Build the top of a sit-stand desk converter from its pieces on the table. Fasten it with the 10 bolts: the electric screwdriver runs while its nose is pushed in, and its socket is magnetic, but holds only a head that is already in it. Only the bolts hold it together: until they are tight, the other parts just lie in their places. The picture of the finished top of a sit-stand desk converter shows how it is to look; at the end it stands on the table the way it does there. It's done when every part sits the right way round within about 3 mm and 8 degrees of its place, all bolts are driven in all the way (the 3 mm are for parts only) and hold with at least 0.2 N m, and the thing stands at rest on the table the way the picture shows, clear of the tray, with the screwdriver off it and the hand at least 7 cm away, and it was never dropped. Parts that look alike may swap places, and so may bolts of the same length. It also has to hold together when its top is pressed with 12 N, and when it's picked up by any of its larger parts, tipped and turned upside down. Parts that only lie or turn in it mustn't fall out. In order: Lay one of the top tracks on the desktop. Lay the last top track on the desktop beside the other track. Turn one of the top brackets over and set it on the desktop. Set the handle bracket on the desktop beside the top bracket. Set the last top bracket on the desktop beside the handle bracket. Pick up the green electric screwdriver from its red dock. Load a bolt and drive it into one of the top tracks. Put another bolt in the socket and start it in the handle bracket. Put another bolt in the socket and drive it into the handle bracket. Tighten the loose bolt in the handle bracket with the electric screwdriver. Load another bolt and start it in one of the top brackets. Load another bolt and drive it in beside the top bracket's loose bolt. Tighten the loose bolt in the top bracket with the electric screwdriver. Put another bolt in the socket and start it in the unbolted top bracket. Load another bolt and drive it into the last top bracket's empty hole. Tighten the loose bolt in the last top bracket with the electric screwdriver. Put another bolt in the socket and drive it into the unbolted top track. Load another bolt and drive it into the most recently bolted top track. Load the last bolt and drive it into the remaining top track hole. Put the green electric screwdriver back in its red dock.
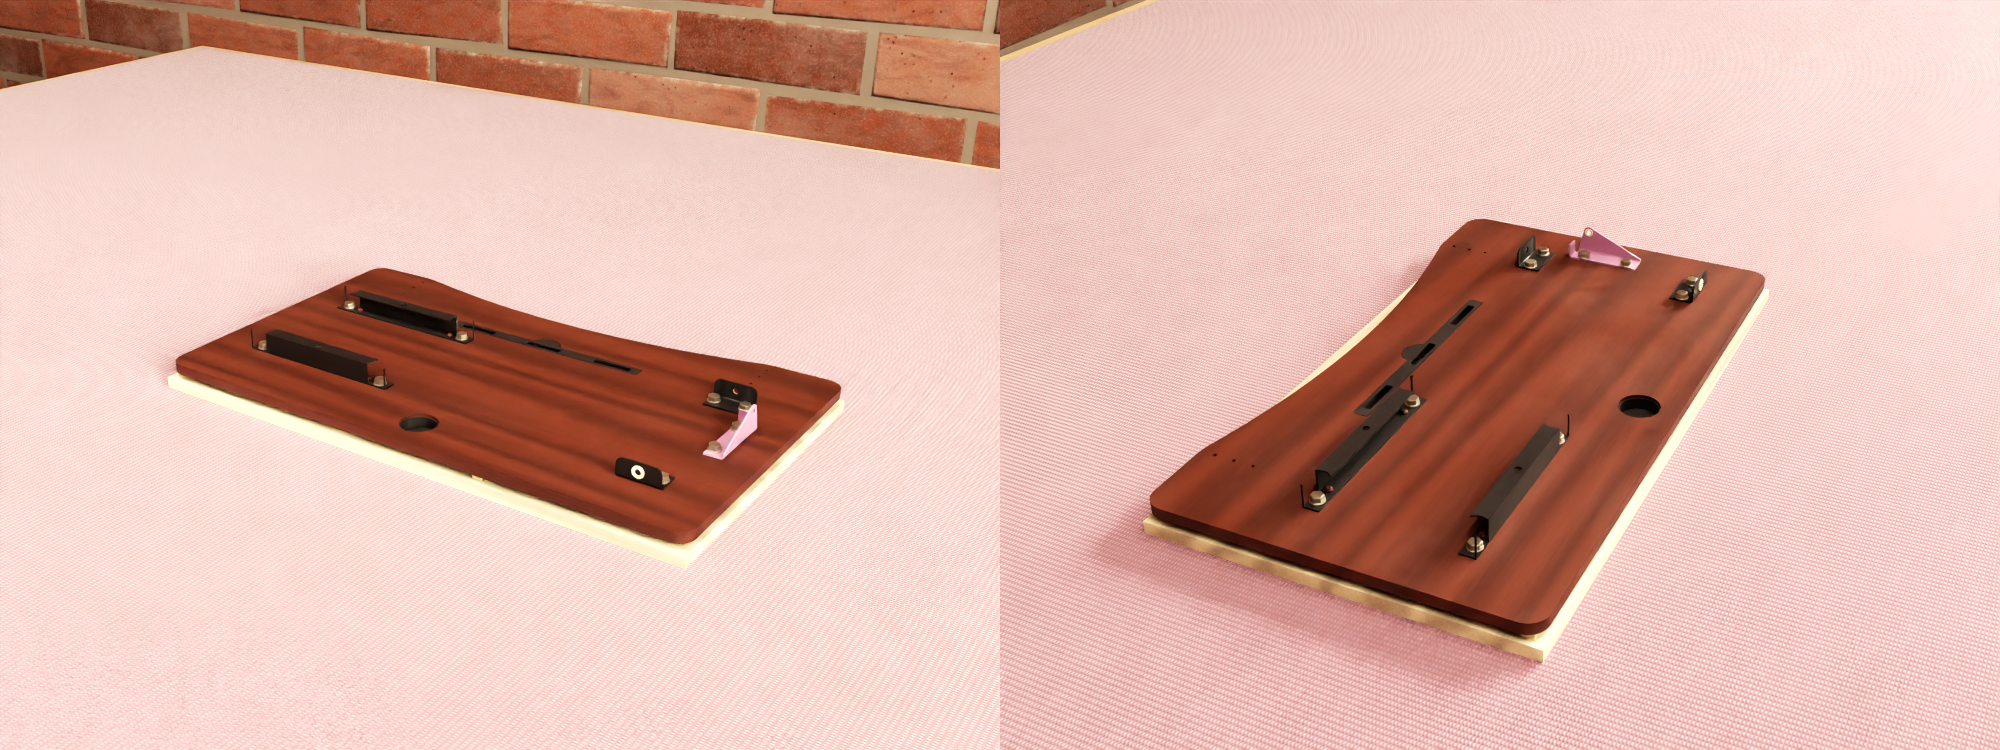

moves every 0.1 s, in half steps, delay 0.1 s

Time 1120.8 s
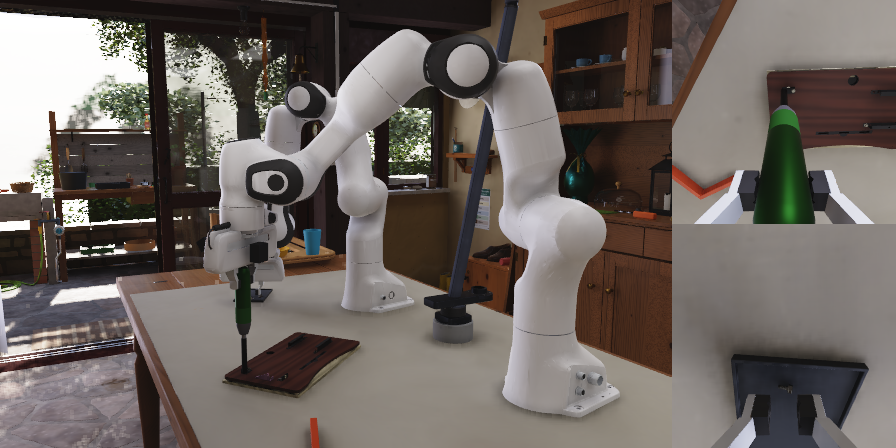C508 R431617696499600500400499500018e479467691 L451571539497600503545499589033e557467517

hold
hold
L503514501
hold
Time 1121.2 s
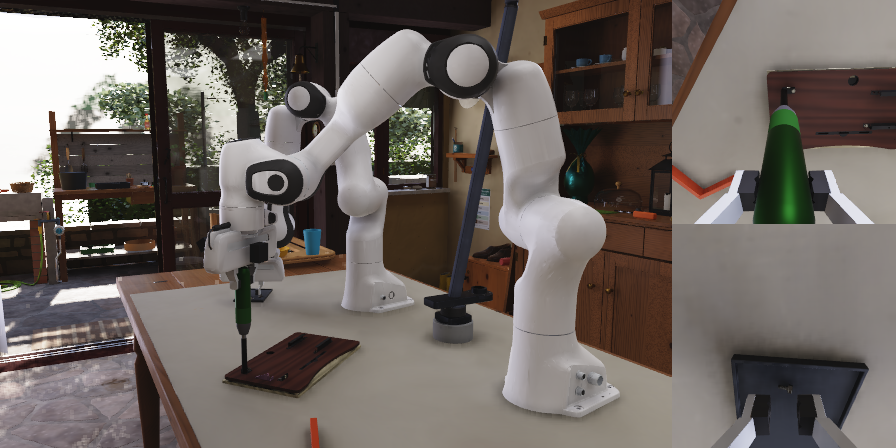C508 R431617696499600500400499500018e479467691 L451571539497600503545499589033e557467517

L502508499
L502502499
L502498499
L500498500
